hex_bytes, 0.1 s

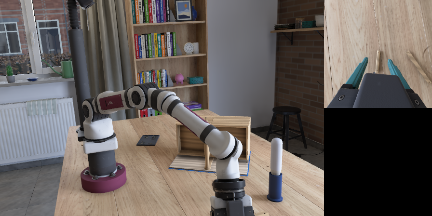R 129 466 504, 1 93 -37, -100 0 -4, 60. Camera 523, -1 23 97, 100 6 0

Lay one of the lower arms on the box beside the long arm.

80080080080080080040F
